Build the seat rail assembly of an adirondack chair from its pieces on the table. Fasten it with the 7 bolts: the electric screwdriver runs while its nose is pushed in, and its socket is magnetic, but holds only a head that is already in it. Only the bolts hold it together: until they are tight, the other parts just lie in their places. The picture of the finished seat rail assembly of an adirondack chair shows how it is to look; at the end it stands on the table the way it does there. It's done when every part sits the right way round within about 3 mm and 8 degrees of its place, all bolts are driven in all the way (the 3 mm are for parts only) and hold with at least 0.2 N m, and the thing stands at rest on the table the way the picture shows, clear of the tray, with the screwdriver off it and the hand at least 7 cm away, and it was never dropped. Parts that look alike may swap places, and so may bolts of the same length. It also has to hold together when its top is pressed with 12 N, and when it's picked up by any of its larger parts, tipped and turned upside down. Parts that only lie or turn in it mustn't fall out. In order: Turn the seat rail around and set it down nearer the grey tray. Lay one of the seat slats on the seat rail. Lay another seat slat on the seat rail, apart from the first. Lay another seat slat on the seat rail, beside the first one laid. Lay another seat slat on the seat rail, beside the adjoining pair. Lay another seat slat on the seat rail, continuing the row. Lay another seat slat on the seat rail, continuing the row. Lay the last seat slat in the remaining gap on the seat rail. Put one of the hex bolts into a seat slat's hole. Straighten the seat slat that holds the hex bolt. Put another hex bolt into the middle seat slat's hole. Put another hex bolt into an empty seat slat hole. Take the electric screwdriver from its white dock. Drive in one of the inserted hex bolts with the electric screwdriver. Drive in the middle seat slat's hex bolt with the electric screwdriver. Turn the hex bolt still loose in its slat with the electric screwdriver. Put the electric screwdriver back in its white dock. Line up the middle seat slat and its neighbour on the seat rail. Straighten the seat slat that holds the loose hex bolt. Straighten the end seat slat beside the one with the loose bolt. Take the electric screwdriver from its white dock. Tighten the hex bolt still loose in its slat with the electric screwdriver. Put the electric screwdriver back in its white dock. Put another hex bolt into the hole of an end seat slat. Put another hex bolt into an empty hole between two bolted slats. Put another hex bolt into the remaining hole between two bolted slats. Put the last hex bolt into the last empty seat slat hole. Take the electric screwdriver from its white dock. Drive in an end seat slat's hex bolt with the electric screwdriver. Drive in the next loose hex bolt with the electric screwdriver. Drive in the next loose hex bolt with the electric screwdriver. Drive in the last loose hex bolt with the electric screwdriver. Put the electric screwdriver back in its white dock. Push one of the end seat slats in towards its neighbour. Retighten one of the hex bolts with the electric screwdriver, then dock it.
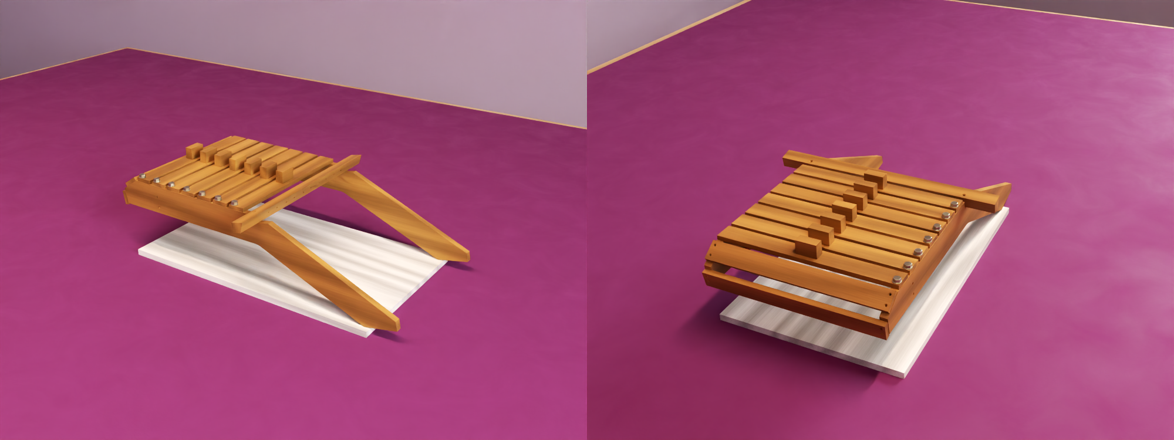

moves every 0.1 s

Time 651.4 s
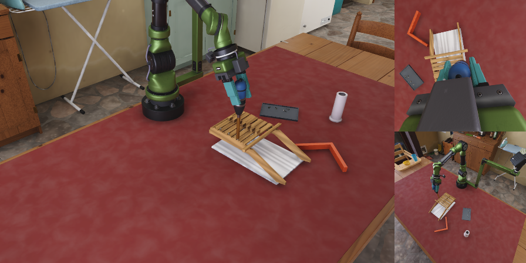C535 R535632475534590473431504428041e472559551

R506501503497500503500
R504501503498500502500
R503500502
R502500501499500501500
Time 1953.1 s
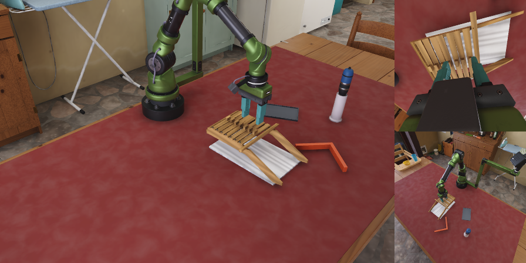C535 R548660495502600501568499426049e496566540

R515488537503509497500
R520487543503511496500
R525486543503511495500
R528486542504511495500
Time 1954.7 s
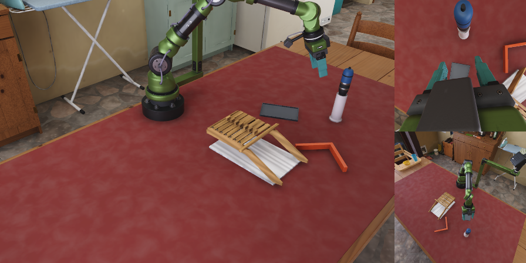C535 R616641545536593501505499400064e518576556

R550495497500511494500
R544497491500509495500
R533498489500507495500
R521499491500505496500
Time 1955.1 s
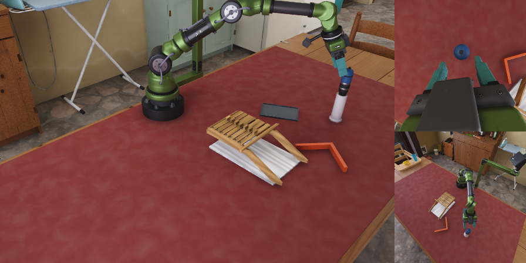C535 R633639543542591497493500400064e531591555

R510500493
R504500496
R501500499
hold
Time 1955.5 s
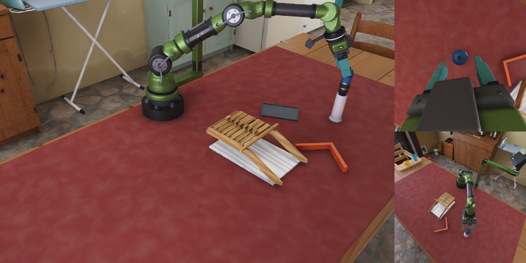C535 R634640541543590496491500400064e533593554

hold
hold
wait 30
R501502500
R503507500
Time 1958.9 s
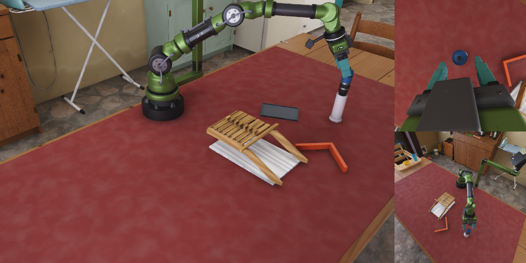C535 R634640541543590496492500400064e533593554

R505513499
R507518498
R509521498
R509521499
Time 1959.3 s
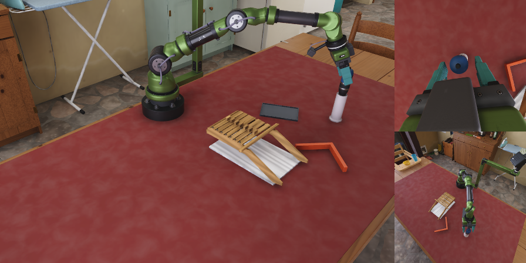C535 R638648541543590496492500400064e536598554

R508517499
R506512499499500500500
R504508499
hold
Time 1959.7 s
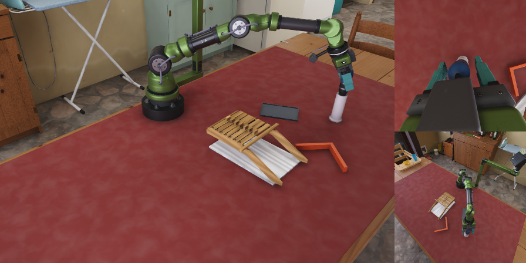C535 R640653540542590496492499400064e538603553

R501501499
R500500500500500500460
R500500500500500500460
R500500500500500500460
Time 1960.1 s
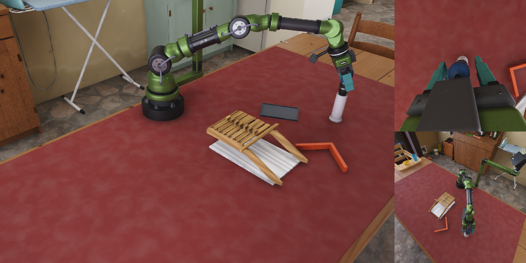C535 R640653540543590496492499400062e538603553

hold
R500500500500500500460
R500500500500500500460
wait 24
R500498500
R500496500
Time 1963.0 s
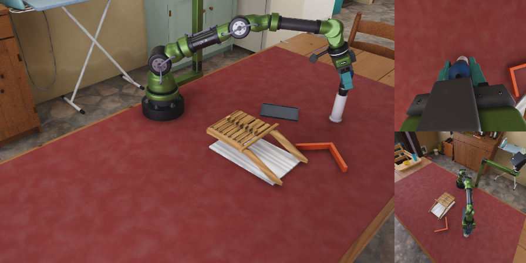C535 R640653540542590496492499400040e539603553

R500490500
R499483500500500499500
R498475501500500497500
R496468502500500496500
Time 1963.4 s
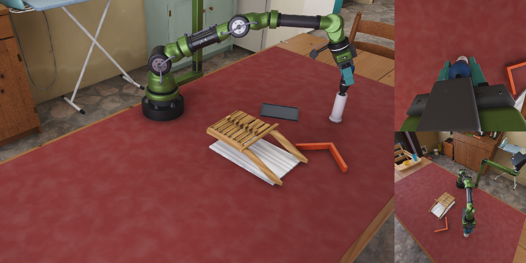C535 R640647540544590496491499400040e537601553

R493464502500500494500
R489463501499500493500
R489463501499500493500
R491465501500500494500
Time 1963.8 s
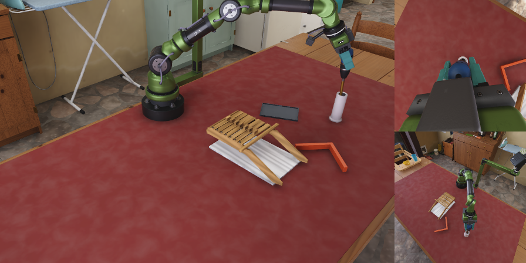C535 R636632541552585495491499400040e529588555

R494471501500500496500
R497479500500500497500
R500488499
R500495499
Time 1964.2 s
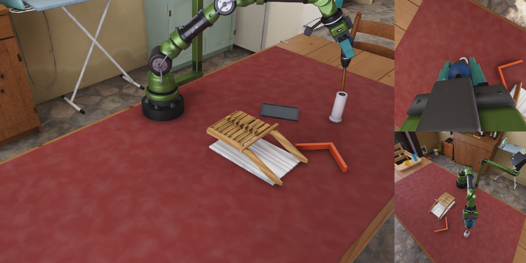C535 R634622541556583495491500400040e526584555

R500499500
hold
hold
hold
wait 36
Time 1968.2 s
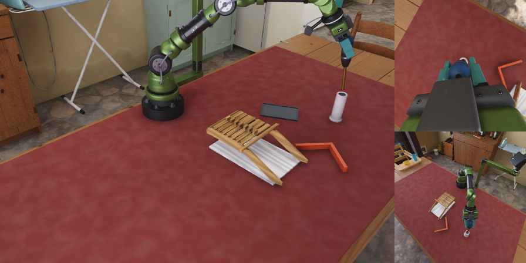C535 R634622541556583495491500400040e526584555

R496497497500501500500
R491496494500502500500e493492504
R482493487499504501500
R474491481500505501500
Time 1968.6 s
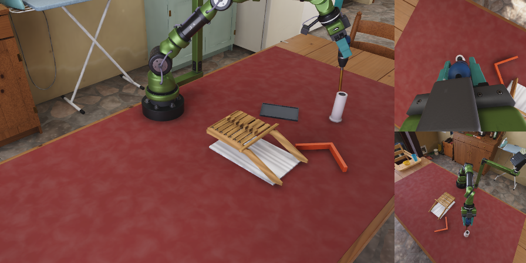C535 R629620537555583492487499401040e522581556

R468490474500507502500
R464490470500508502500
R460490468500509502500
R458491467500509502500
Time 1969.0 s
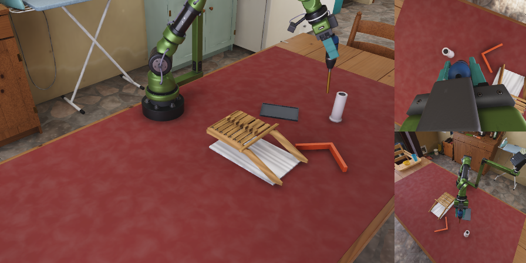C535 R613617524552584486476499403040e510571555

R458495467500509503500
R458499467500509503500
R457500467501509502500
R457500466501509502500
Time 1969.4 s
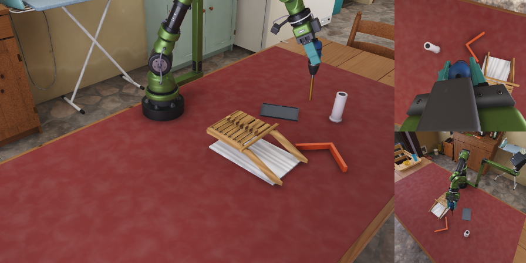C535 R595616510548586480463499407040e498565553

R458501468500509502500
R459503468500509503500
R459504469501509502500
R457505467501509502500
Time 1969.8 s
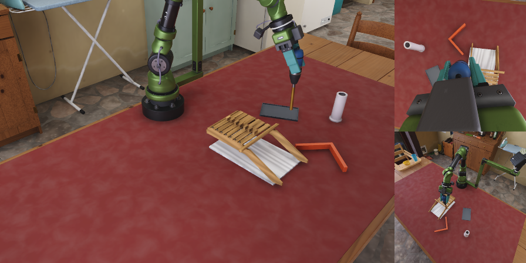C535 R577618497542587475451499413040e488561552

R458506469501509502500
R460506469501509502500
R460507470501508502500
R460508472501508502500
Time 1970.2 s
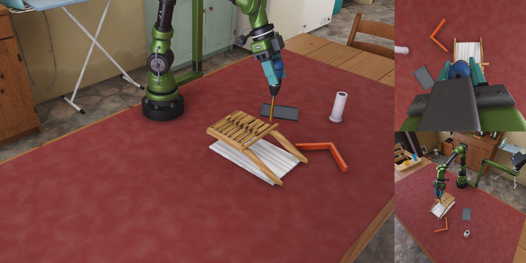C535 R559621484536589472441498419040e481560550

R459509472501509502500
R460509471500509502500
R465511475500507502500
R472513483501506501500
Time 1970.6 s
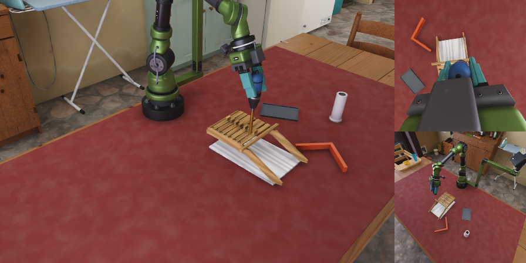C535 R545625474531590469433497426040e477559550

R480511491501504501500
R488509497
R494506500
R497503501
